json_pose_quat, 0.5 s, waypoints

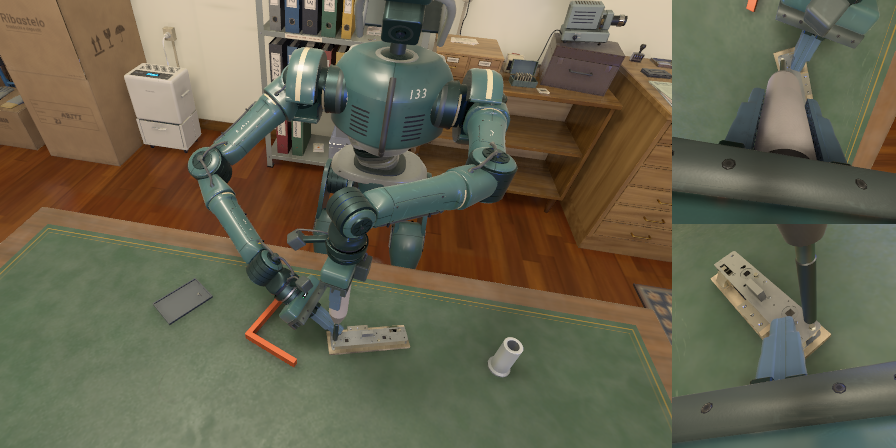R 519 -37 39, 22 82 -52, 97 -26 0, 0. L 548 -36 203, -2 -3 -100, -98 18 2, 37. Base. Camera 996 1 796, -73 -9 -68, -17 98 6
{"right": {"position": [0.519, -0.037, 0.039], "rotation": [0.297, -0.693, -0.530, -0.388], "gripper": 0.000}, "left": {"position": [0.548, -0.036, 0.203], "rotation": [0.017, 0.642, -0.767, 0.003], "gripper": 0.037}, "base": [0.000, 0.000, 0.000]}

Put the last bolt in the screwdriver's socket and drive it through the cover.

{"right": {"position": [0.513, -0.081, 0.085], "rotation": [0.340, -0.802, -0.395, -0.292], "gripper": 0.008}, "left": {"position": [0.547, -0.036, 0.205], "gripper": 0.027}}
